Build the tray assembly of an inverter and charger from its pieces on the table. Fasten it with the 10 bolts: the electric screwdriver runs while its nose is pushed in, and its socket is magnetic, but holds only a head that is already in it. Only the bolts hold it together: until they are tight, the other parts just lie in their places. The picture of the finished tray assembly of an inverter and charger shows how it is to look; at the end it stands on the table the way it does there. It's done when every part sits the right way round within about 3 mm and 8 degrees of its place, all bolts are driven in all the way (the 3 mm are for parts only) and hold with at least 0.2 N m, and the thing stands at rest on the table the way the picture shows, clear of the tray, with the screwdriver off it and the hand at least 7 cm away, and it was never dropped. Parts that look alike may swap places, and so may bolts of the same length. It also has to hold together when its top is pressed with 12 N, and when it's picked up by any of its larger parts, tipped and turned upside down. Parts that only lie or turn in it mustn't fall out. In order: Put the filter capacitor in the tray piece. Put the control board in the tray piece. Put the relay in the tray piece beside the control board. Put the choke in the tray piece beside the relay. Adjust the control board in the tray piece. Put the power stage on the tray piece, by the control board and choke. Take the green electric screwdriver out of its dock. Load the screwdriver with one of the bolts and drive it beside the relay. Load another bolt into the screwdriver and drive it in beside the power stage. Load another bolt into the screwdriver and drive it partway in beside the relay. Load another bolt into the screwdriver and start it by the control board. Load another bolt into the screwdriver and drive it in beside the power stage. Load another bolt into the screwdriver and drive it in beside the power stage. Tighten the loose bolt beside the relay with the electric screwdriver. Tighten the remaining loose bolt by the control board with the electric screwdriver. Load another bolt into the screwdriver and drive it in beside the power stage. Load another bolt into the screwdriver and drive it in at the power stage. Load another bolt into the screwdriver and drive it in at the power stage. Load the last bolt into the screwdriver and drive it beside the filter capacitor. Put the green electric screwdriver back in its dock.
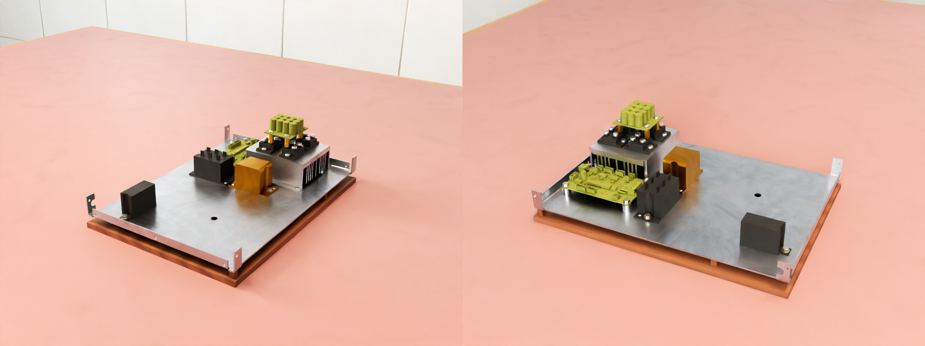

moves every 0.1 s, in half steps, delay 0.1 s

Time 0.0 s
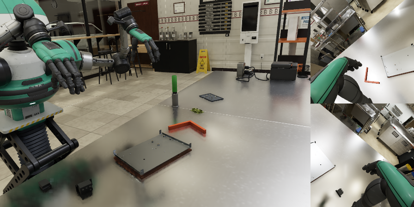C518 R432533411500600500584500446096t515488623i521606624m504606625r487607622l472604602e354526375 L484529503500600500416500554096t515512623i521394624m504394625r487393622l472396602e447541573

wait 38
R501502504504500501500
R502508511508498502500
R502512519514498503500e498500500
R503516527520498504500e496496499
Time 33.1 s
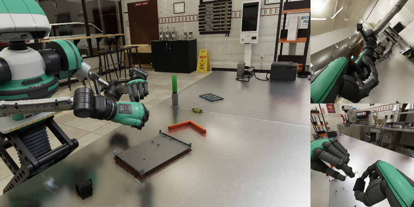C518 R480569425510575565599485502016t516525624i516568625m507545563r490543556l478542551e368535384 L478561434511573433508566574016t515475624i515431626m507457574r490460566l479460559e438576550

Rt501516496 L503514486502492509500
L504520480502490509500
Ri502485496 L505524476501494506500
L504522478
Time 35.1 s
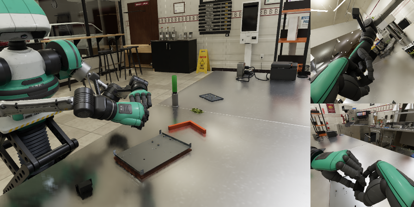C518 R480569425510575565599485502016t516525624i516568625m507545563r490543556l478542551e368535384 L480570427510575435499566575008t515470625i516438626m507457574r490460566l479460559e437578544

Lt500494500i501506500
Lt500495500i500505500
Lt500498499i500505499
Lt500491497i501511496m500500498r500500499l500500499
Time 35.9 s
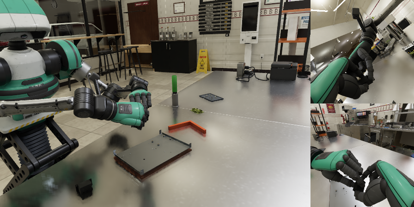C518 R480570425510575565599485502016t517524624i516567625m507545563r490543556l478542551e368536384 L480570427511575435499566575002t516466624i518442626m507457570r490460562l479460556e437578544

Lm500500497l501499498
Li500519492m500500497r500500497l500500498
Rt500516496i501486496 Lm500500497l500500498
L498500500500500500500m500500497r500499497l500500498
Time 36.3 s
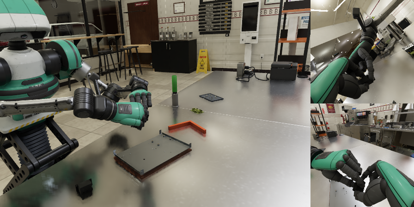C518 R480570425510575565599485501016t517524624i515567625m507545563r490543556l478542551e368536384 L480570427510575435499566575002t515466624i516442626m507457567r491460559l479460553e437578544

Lm500500497l500499498
hold
Lm500499498r499499499l500499499
Lr499499499
hold
Lm500499499r500499499
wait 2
Rt500516496
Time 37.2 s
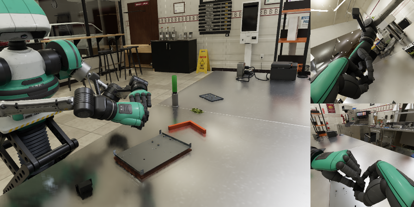C518 R480570425510575565599485502016t516524624i515567625m507545563r490543556l478542551e368536384 L480570427511575435499566575003t515466624i516442626m507455563r490457556l478458551e437578544

hold
hold
hold
hold
Ri503485496
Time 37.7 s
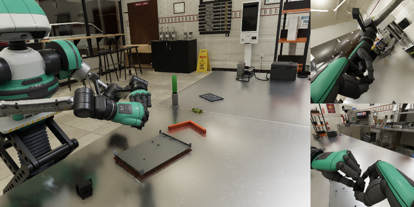C518 R480570425510575565599485502016t516525624i515567625m507545563r490543556l478542551e368536384 L480570427511575435499566575003t515466624i516442626m507455563r490457556l478458551e437578544

hold
hold
hold
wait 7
Rt501515496i501486496
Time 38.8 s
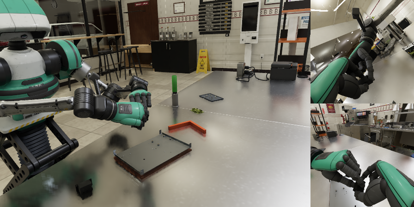C518 R480570425510575565599485502016t516525624i516568625m507545563r490543556l478542551e368536384 L480570427511575435499566575003t515466624i516442626m507455563r490457556l478458551e437578544

Rt500507499i500493499
Rt500499500i501500500
R498498498i501501500
R497494495t500501500i501499500
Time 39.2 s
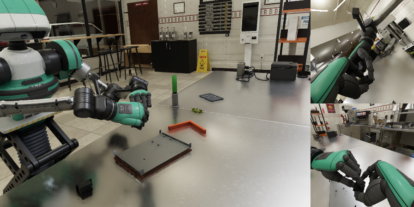C518 R480569424510575565599485502019t516523624i516570625m507545563r490543556l478542551e368535384 L480570427511575435499566575003t515466624i516442626m507455563r490457556l478458551e437578544

R496488489t500501500i500499500
R496478481t500499500i500500499
R493472472t500493500i500506500m500499502r500499502l500499501
R489468465498500502500i499508500m500499506r500497503l500498504
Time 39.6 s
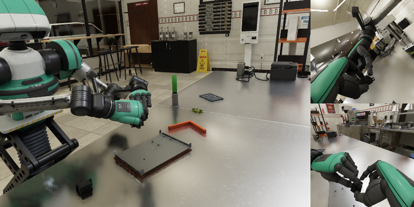C518 R479566421510575565599485501022t516521625i516571625m507544563r490543556l478542551e366534383 L480570427511575435499566575003t515466624i516442626m507455563r490457556l478458551e437578544

R478472457494500501500m500498507r500498506l501497504e479474483 L498496502504498503500
R463478452488502500500m500499507r500500505l501499505 L495492505507494506500
R446492446480502500500m499500505r500500503 L485490511516486511500
R434500442476502499500m499501504r500500502l500500503 L478488518527478518500
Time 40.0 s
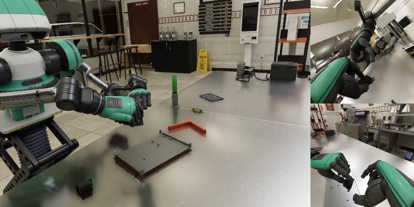C518 R473562410511581558599485501029t516516625i515577625m507543572r490541562l479539557e359529378 L479569428510579439493561579003t515466624i516442626m507455563r490457556l478458551e438577545

R427506438474502499500r500500502 L471498525536470524500
R422508439471502500500r500500502l500500502 L465512530542464527500
R422510439469502500500r500500502e421478478 L462532535544460525500
R425510438471504500500 L462546535543460521500
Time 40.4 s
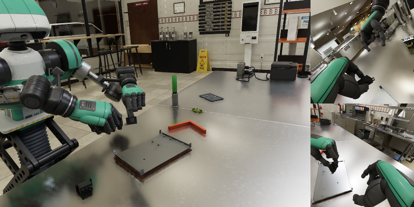C518 R457564397513591540599484502030t516515625i515577625m506543574r490541565l478539559e343526372 L472572435506594465464534587003t515466624i516442626m507455563r490457556l478458551e440575545

R425508438471504500500r500499501 L465564532540464516500
R424510440471502500500 L469574524534470511500
R424510440472502498500 L476576518529476508500
R424512440472502498500e424494503 L485568511521484506500
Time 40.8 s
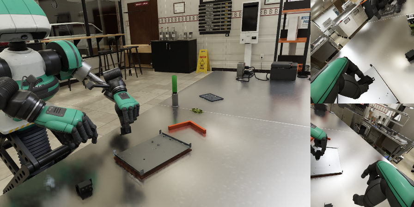C518 R442566383516597521599483503030t516515625i515577625m506543574r490540566l478539559e326525370 L465587441502599490442509581003t515466624i516442626m507455563r490457556l478458551e439577542

R430510445474502499500 L492558509514488503500
R436508452476502499500 L495552505510492502500
R450512463482502500500 L493552505508494502500
R468504475487502502500 L498544502506496501500
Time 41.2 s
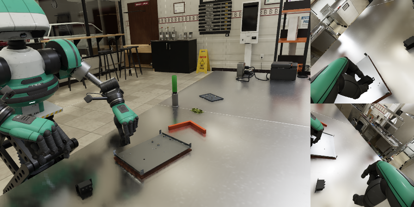C518 R428569371517598502598482504030t516515625i515577625m506543574r490540566l478539559e313524371 L464599443500600499436501577003t515466624i516442626m507455563r490457556l478458551e436578542

R484500487 L498534502
R495498495498500502500 L498522502502498500500
L500512500
hold
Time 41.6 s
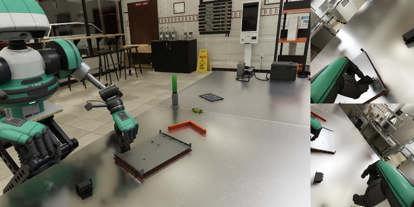C518 R427569369517599500599483504030t516515625i515577625m506543574r490540566l478539559e311525371 L464604443500600500435500576003t515466624i516442626m507455563r490457556l478458551e435580542

R500500500
hold
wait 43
L500500502498500500500
L500504502496498497500
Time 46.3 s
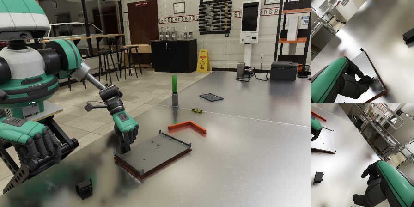C518 R427569369517599501599483504030t516515625i515577625m506543574r490540566l478539559e311525371 L464604443500600500435500576003t515466624i516442626m507455563r490457556l478458551e435580543

L502508502496498497500
L502512502496498497500
L502510500
L500506498498500500500
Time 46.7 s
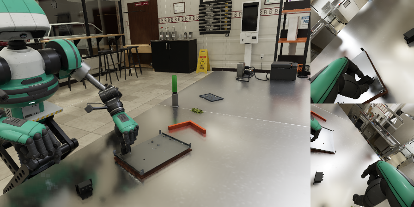C518 R427569369517599501599483504030t516515625i515577625m506543574r490540566l478539559e311525371 L464606443502600497434503575003t515466624i516442626m507455563r490457556l478458551e433581544

L500504500
L500502500
hold
hold
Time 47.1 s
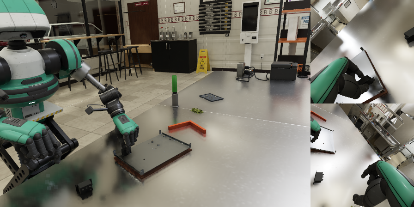C518 R427569369517599501599483504030t516515625i515577625m506543574r490540566l478539559e311525371 L464607443502600497434503575003t515466624i516442626m507455563r490457556l478458551e433581545

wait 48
L498502502
L498504502
L500504500
L500502500
L500502500500502500500
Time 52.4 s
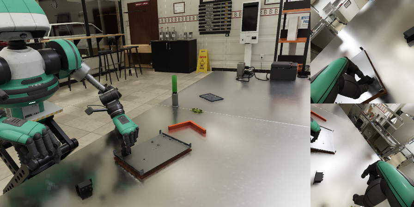C518 R427569369517599501599483504030t516515625i515577625m506543574r490540566l478539559e311525371 L464608443502600497434503575003t515466624i516442626m507455563r490457556l478458551e433581545

hold
L500502500
hold
L500502500
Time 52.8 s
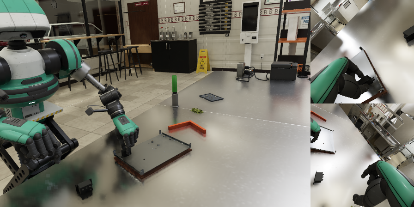C518 R427569369517599501599483504030t516515625i515577625m506543574r490540566l478539559e311525371 L464608443502600497435503576003t515466624i516442626m507455563r490457556l478458551e433581545

hold
L500502500
L500500500
hold
hold
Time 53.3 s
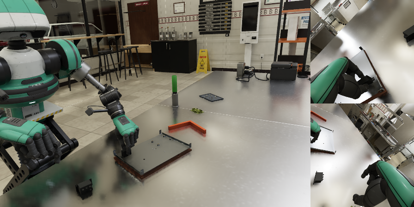C518 R427569369517599501599483504030t516515625i515577625m506543574r490540566l478539559e311525371 L464608443502600497435503576003t515466624i516442626m507455563r490457556l478458551e433581545

hold
hold
hold
hold
hold
hold
hold
hold
hold
hold
hold
hold
hold
Li503518493
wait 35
Lt501487496i502513496
Lt500496499i500504499
Lt500501500i500499500
Lt500501500
Lt500502500i500498500
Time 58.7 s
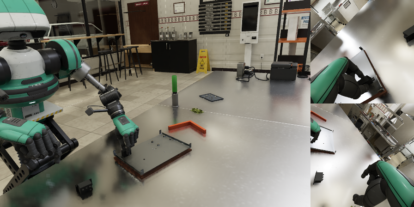C518 R427569369517599501599483504030t516515625i515577625m506543574r490540566l478539559e311525371 L464608443502600497435503576006t515469625i516440626m507455563r490457556l478458551e433581545

L500500502
hold
Li499499500m500500501r500500501l500500501
Li499497499m500501505r500501505l500502504
Lt500504500i499493499m500502507r500503506l500501504
L498500500m500502508r500502507l500501505
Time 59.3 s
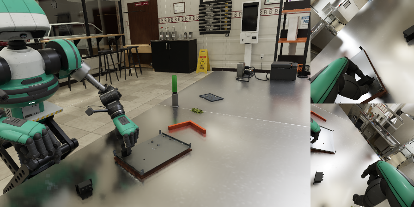C518 R427569369517599501599483504030t516515625i515577625m506544574r490540566l478539559e311525371 L464608443502600497435503576008t515470625i515438626m507455566r490458559l479460554e433581545

Li500496500m499500506r500501505l500501504
Li500499500l500501503
Lm500500502r500500502l500501502
Lt500502500i500499500
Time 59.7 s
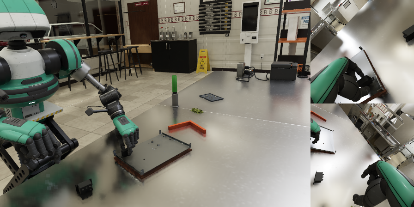C518 R427569369517599501599483504030t516515625i515577625m506544574r490540566l478539559e311525371 L464608443502600497435503576014t515474625i515432625m506457574r490460566l479461559e433581545

L500496502m500500501
L500492502
L500484502
L498472502
L500458502
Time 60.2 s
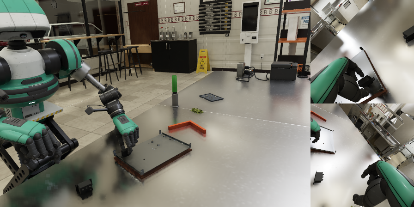C518 R427569369517599501599483504030t516515625i515577625m506544574r490540566l478539559e311525371 L464605444502600497435504576016t515475625i515431625m506456574r490460566l478461559e433580545

L500450502
L500454500
L498464500
hold
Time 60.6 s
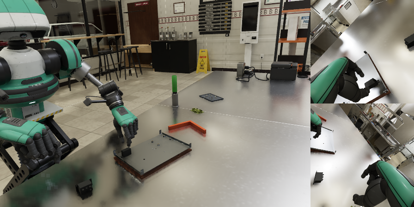C518 R427569369517599501599483504030t516515625i515577625m506544574r490540566l478539559e311525371 L464596444502600497435504576016t515475625i515431625m506456574r490460566l478461559e436579543

L500494500
hold
hold
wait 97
L500494500
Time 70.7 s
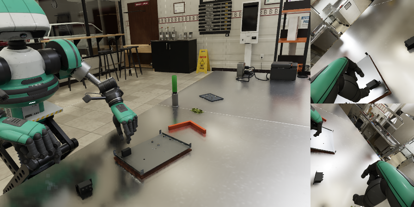C518 R427569369517599501599483504030t516515625i515577625m506544574r490540566l478539559e311525371 L464595444502600497435503576016t515475625i515431625m506456574r490460566l478461559e436578543

L500486500
L500472500
L498458500
L498448500
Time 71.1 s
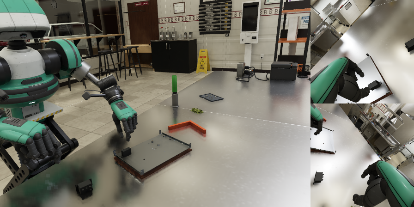C518 R427569369517599501599483504030t516515625i515577625m506544574r490540566l478539559e311525371 L463590444502600497435503576016t515475625i515431625m506456574r490460566l478461559e437577541

L500446500
L502456500
L500468500
L500482500
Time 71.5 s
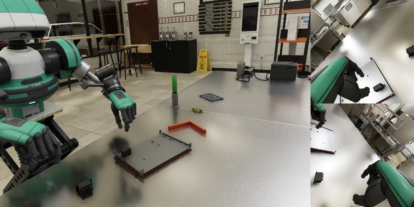C518 R427569369517599501599483504030t516515625i515577625m506544574r490540566l478539559e311525371 L464581444502600497435504576016t515475625i515431625m506456574r490460566l478461559e440575538

hold
hold
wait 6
B500503500
B500509500
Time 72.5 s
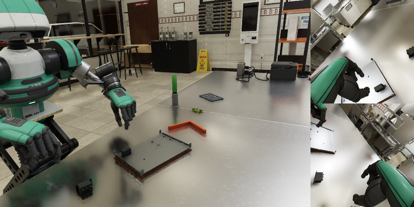C518 R427569369517599501599483504030t516515625i515577625m506544574r490540566l478539559e311525371 L464580444502600497435503576016t515475625i515431625m506456574r490460566l478461559e440574538

B500517500
B500523500
B500530500
B500536500
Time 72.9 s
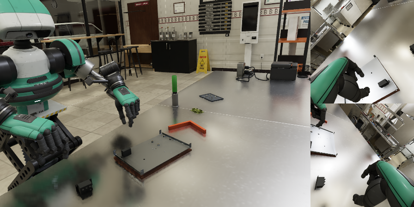C518 R433569379517599501599483504030t516515625i515577625m506544574r490540566l478539559e316525379 L470580453502600497435503576016t515475625i515431625m506456574r490460566l478461559e445574546

L500498502 B500542500
B500547500
B500552500
B500557500
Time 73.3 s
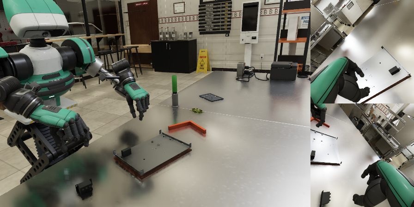C518 R442569393517599501599483504030t516515625i515577625m506544574r490540566l478539559e326525395 L479580467502600497435503576016t515475625i515431625m506456574r490460566l478461559e456574562

B500561500
B500565500
B500567500
B500570500
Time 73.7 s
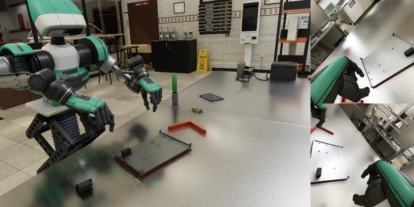C518 R458569419517599501599483504030t516515625i515577625m506544574r490540566l478539559e341525418 L495580493502600497435503576016t515475625i515431625m506456574r490460566l478461559e470574584

B500571500
B500572500
B500571500
B500571500
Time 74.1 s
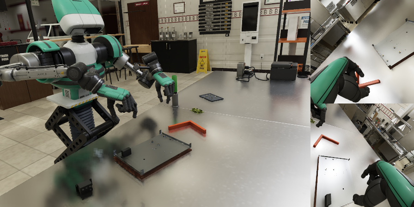C518 R475569444517599501599483504030t516515625i515577625m506544574r490540566l478539559e357525443 L511580518502600497435503576016t515475625i515431625m506456574r490460566l478461559e486574609

B500570500
B500568499
B500565499
B500562500
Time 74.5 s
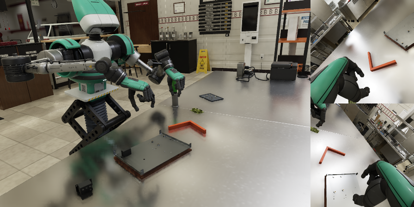C518 R490569468516599500599484504030t516515625i515577625m506544574r490540566l478539559e372525467 L526580542502600497435503576016t515475625i515431625m506456574r490460566l478461559e501574633

B500558500
B500554500
B500549500
B500544500
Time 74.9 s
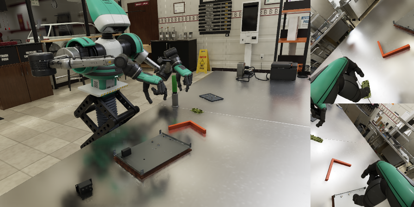C518 R500569484516599500599484504030t516515625i515577625m506544574r490540566l478539559e384525486 L537580558502600497435503576016t515475625i515431625m506456574r490460566l478461559e514574652

B500537500
B500531500
B500525500
B500518500
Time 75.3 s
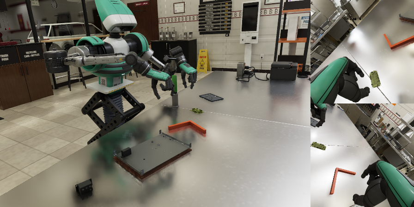C518 R507569496516599500599484504030t516515625i515577625m506544574r490540566l478539559e392525497 L544580570502600497435503576016t515475625i515431625m506456574r490460566l478461559e521574664

B500511500
hold
hold
hold
